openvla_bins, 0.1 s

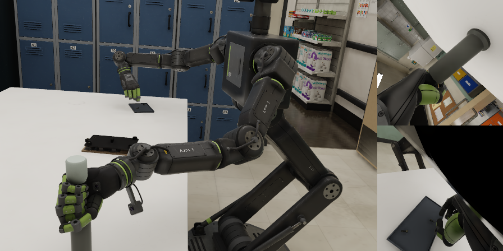R -254 -115 1780, 9 92 38, 45 31 -84, 0, tips 17 36 106, 19 58 108, 6 44 74, -10 40 66, -21 39 60. L -201 167 625, 3 36 -93, 100 -5 1, 0, tips 34 -65 102, 20 -39 67, 5 -37 67, -9 -33 63, -22 -31 61. Base. Camera 507, 7 -95 -31

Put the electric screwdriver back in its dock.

128 128 128 128 128 128 0 128 128 128 128 128 128 128 128 128 128 128 128 128 128 128 128 128 128 128 128 128 0 128 128 128 128 128 128 128 128 128 128 128 128 128 127 128 128 128 128
